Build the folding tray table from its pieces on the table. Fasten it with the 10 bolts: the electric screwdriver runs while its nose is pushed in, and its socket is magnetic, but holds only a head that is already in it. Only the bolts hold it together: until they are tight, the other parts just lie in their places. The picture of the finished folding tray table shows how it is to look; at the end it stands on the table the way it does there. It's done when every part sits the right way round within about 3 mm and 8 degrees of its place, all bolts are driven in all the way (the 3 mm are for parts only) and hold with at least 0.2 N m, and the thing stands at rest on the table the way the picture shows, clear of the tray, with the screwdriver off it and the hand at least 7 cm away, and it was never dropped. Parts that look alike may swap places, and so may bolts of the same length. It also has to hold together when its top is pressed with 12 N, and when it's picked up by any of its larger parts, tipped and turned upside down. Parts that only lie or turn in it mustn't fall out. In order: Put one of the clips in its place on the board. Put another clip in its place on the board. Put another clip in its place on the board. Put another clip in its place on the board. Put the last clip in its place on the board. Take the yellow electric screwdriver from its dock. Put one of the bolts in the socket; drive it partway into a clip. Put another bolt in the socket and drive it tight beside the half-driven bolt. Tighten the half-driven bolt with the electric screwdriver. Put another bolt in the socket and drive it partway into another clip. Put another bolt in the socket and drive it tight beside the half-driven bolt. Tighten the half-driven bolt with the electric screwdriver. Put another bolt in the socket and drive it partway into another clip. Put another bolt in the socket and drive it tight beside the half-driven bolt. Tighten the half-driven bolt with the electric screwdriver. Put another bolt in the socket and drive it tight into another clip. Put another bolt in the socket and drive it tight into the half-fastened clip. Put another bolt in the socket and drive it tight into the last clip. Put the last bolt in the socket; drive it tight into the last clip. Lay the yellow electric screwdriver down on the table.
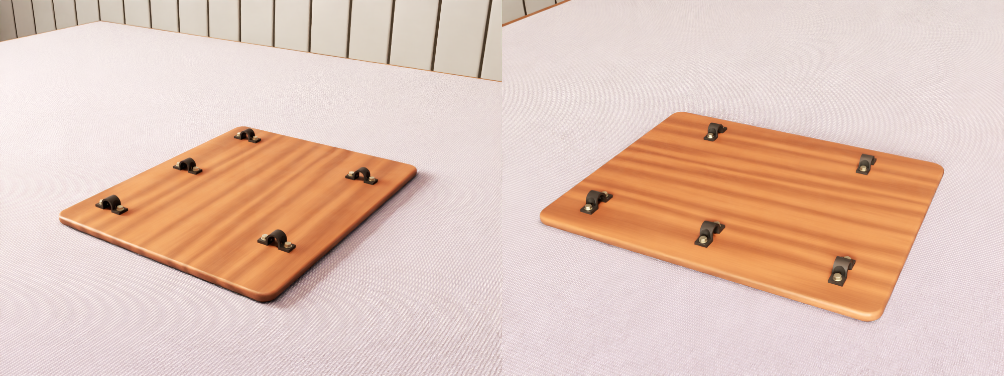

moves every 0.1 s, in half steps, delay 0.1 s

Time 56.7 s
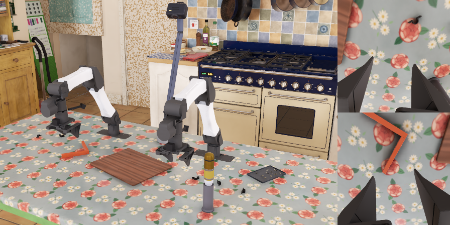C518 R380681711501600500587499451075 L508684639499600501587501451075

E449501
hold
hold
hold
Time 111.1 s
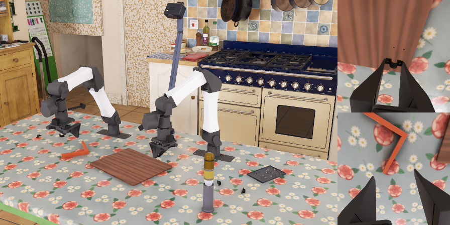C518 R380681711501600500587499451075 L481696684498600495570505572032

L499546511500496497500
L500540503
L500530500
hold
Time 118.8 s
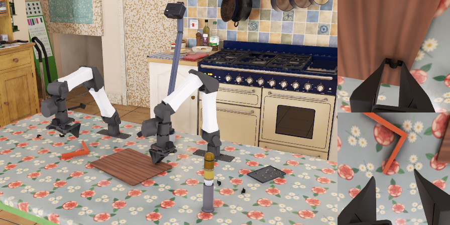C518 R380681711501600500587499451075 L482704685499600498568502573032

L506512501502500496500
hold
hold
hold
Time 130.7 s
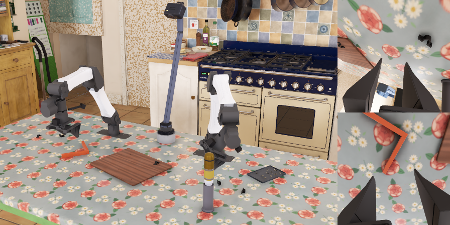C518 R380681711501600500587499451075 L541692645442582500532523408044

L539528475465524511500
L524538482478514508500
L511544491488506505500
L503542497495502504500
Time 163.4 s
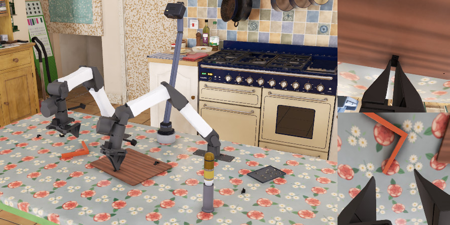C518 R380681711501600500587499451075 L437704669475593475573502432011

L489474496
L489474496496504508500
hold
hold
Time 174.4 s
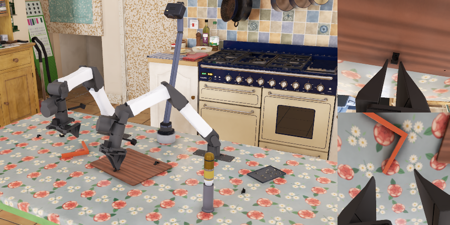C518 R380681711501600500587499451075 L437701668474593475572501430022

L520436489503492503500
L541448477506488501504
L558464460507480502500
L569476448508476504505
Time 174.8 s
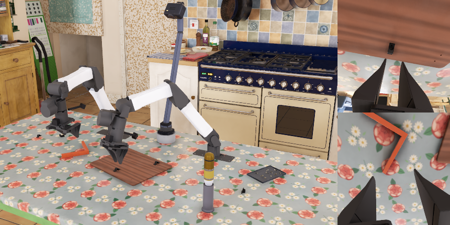C518 R380681711501600500587499451075 L441694667476594476574502433029

L583488450508474501500
L587496454510474500504
L589498463510472500500
L590498467510472502504
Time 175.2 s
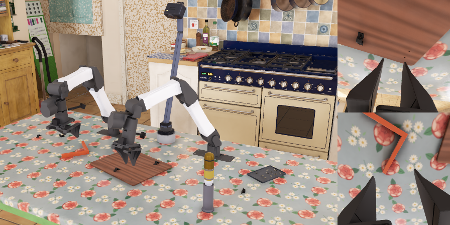C518 R380681711501600500587499451075 L456693656482596477584503446038

L589498473510472502500
L592500479510472502500
L593500483511470504500
L595500486513468503500
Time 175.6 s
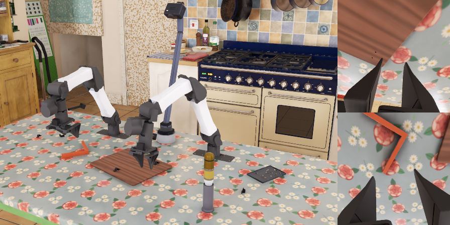C518 R380681711501600500587499451075 L475695651488597481593504463042

L594500485514464501500
L595500484516462500505
L598502490517462502500
L596502496517462502497
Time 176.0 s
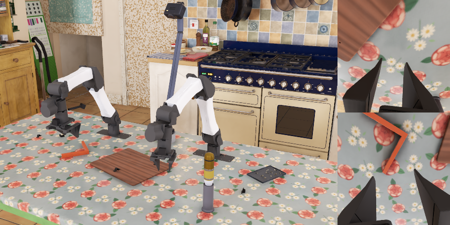C518 R380681711501600500587499451075 L494696646493599488599506486047

L591500500515460503500
L588500500517460504500
L590502490519456505500
L589502479521452506500
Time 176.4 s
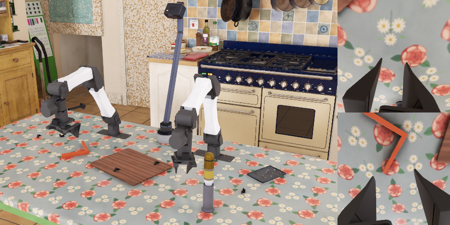C518 R380681711501600500587499451075 L514698644494600496599507516044

L589504473524448507500
L590506467524448507500
L591504466520448509500
L591500466519448510500
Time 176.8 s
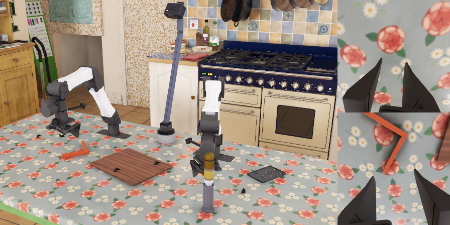C518 R380681711501600500587499451075 L530698638491599505590506544044

L588498462520448512500
L584498457517452512500
L582498458516454513500
L583496463516456513500
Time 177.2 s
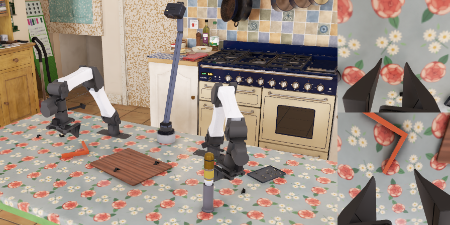C518 R380681711501600500587499451075 L550698629481598511567505574044

L585500468516456513500
L588504474515456511500
L571512483512466511500
L551522486508474509500
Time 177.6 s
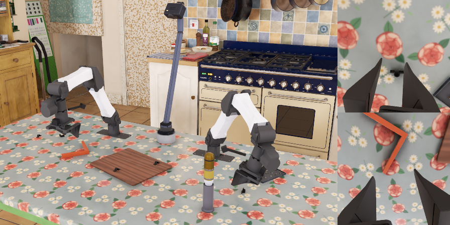C518 R380681711501600500587499451075 L567698623472595512544502590044

L527530496506484508500
L508530504
L501524502
L498516501503496503500
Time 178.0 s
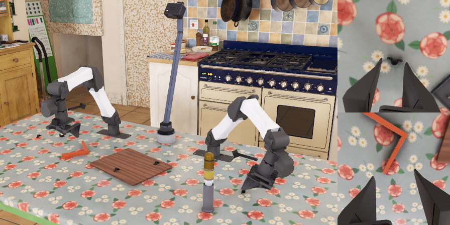C518 R380681711501600500587499451075 L572702622468594512537501593044

hold
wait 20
L498512501
L498516501503500503500
L500522503503502503500
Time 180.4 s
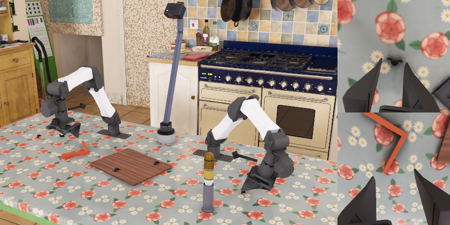C518 R380681711501600500587499451075 L572702622468594512536500593044

L502526506501504502500
L502528506
L502526506501504502500
L504522505
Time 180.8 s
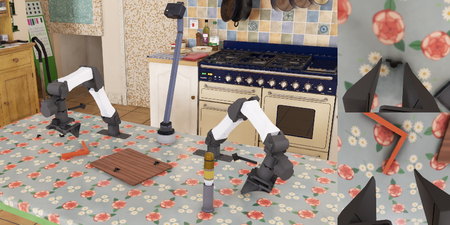C518 R380681711501600500587499451075 L572705623468594513538500592044

hold
L503516503
hold
hold
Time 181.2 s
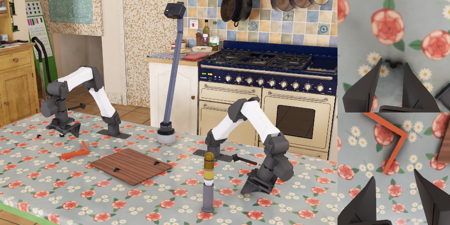C518 R380681711501600500587499451075 L572706623468594513539500592044

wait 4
L503514503500502500497
hold
L505514503500500500497
hold
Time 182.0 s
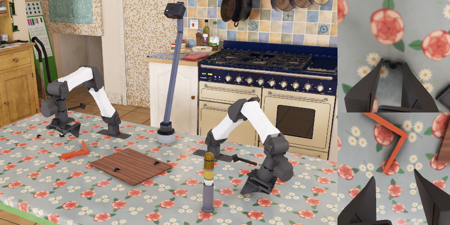C518 R380681711501600500587499451075 L572706623468594513539501592041

L504512502500500500497
hold
L503510500500500500497
hold
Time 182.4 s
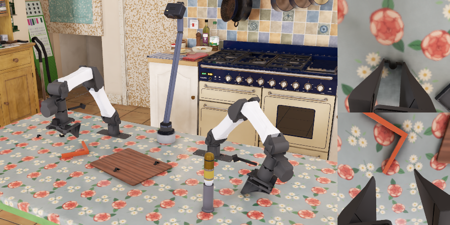C518 R380681711501600500587499451075 L572706623468594513539500592035

L504510502500500500497
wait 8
L503508500
L502498499498500494500
L500488497494500487500
L500484497487500475500
L499482496482500463500
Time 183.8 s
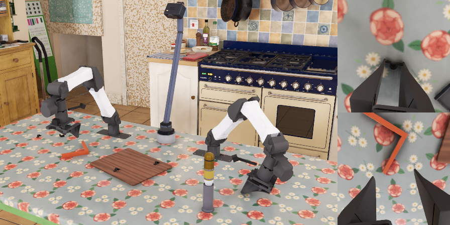C518 R380681711501600500587499451075 L572706624470594513539500592032

L499480496479500455500
L499484496476498452500
L499488498476498452500
L499492498477498454500
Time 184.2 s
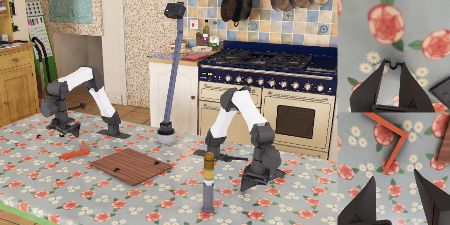C518 R380681711501600500587499451075 L572704623496600502539500592032

L499494496479498455500
L497496497477498454500
L497494497476498452500
L499494498477498454500
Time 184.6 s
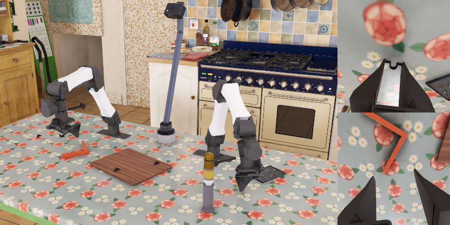C518 R380681711501600500587499451075 L571705623526596489539500592032

L500496497476498455500
L499498498478498458500
L499500498482498468500
L500502497488498479500
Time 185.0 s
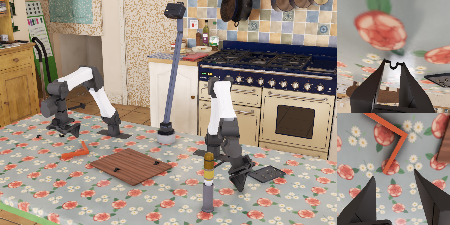C518 R380681711501600500587499451075 L571705624552582478539500592032

L500506500494500489500
L500512500
L500514500497498500500
hold
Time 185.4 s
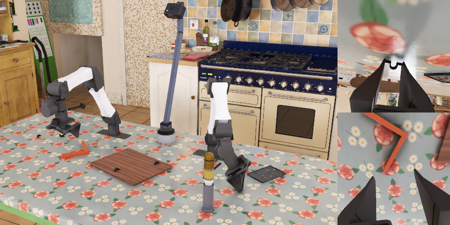C518 R380681711501600500587499451075 L570706624560576475539500592032

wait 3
L500512500497498500512
hold
L500514500500498500500
hold
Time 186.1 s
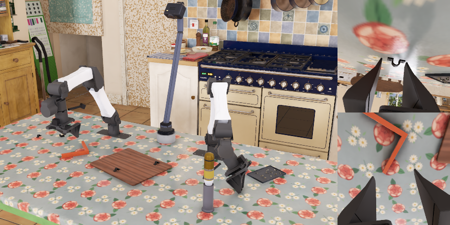C518 R380681711501600500587499451075 L570706623560576474539501592044

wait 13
L501508504
L503488500500500503500
L502474496501500507500
L502472496511502517500
L503472495517502527500
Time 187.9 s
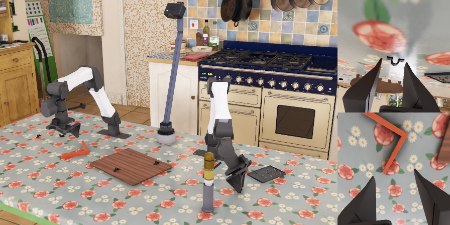C518 R380681711501600500587499451075 L570705624557578476539500592044

L503480495523502538500
L501492502527502548500
L498498507528500552500
L498500510525498552500
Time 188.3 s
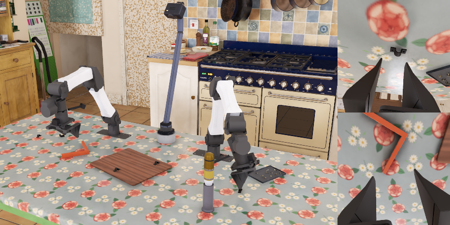C518 R380681711501600500587499451075 L571701623534593487540498591044

L497502505518498547500
L500506503512498539500
L501512502506500526500
L502516499503500513500
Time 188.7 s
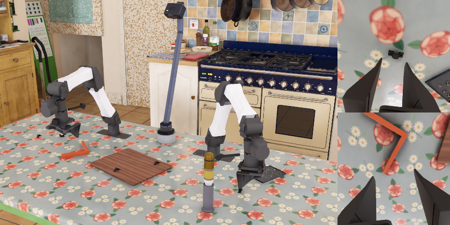C518 R380681711501600500587499451075 L570701623507600497539500592044

hold
L502508499501500504500
hold
hold
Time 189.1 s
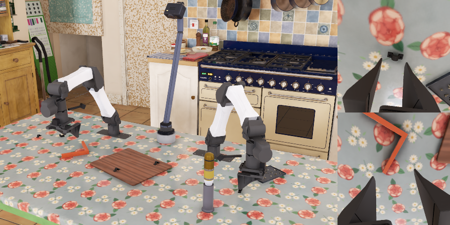C518 R380681711501600500587499451075 L571702624504600498539501592044

L500506497
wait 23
L499504498
L497498500497502500500
L497496503495502497500
L497498505493502495500
L497502505492502494500
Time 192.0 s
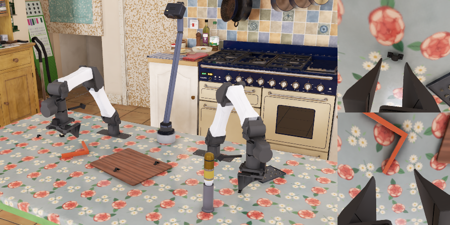C518 R380681711501600500587499451075 L570703624504600497540501592044

L497510500
L497518500496502495500
L497522500500500497500
L498522501502500499500
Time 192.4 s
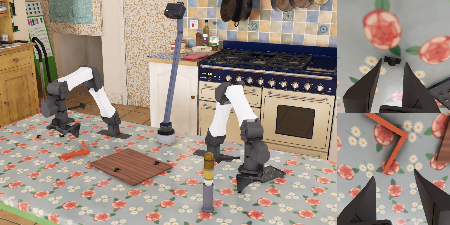C518 R380681711501600500587499451075 L570706625506600496540502591044

hold
L500518503
hold
hold
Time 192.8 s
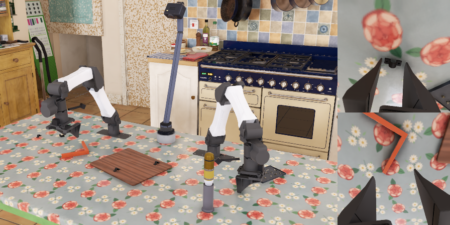C518 R380681711501600500587499451075 L570707625506600495540502591044

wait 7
L500514503
L501514502
L502512499
L500512497502500499500
L503510495
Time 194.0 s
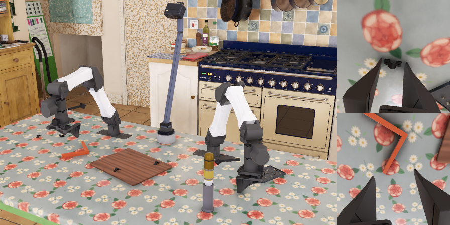C518 R380681711501600500587499451075 L570707625506600495540502592044

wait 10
L503510495502500499496
hold
L502510493499500498496
hold
L503510495500500497496
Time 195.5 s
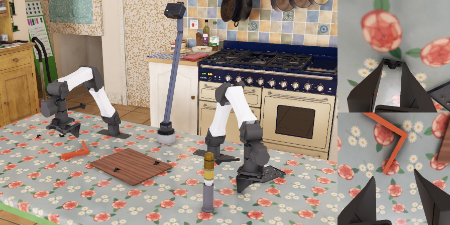C518 R380681711501600500587499451075 L570707625506600496540502591036

hold
L503510495499500498496
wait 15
L503508495
L503488495
L502464493496500498500
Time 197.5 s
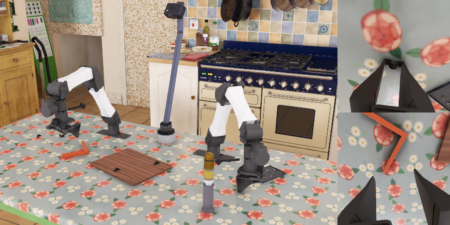C518 R380681711501600500587499451075 L570707625506600496540502592032

L499444493
L492430494
L477432491495502497500
L451442488494504499500
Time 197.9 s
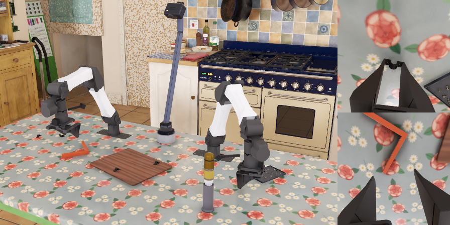C518 R380681711501600500587499451075 L569701625506600496540501592032

L422462494497506500500
L403478502501508502500
L396484506501510502500
L397486510500508503500
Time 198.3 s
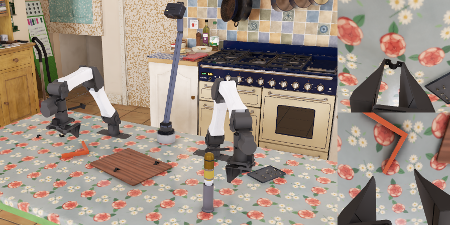C518 R380681711501600500587499451075 L555695624505600496544502590032

L395488508498508501500
L392494511501510502500
L391494515503510503500
L390494518503510503500
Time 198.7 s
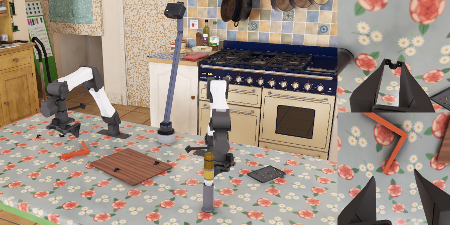C518 R380681711501600500587499451075 L535694624503600495550503586032

L393496518501508502500
L396502518503508500500
L394506520506508501500
L398506521506508501500
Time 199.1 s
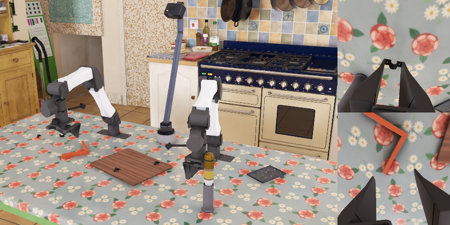C518 R380681711501600500587499451075 L512694628501600495556504583032

L401504525504508499500
L402502529503508500500
L400502533503508500500
L401502537504508499500
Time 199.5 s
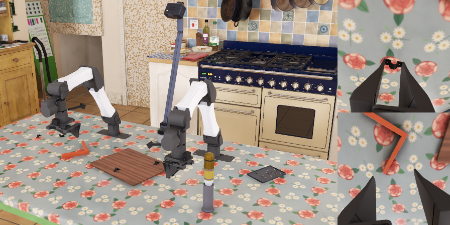C518 R380681711501600500587499451075 L495694632500600496560503580032

L402502539503508497500
L404504540503508497500
L405506545503508497500
L409506549503508497500
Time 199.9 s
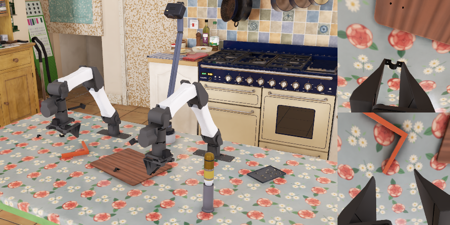C518 R380681711501600500587499451075 L476693638500600496565503576032

L420512548
L435520541502504499500
L462536529
L484550521502502496500
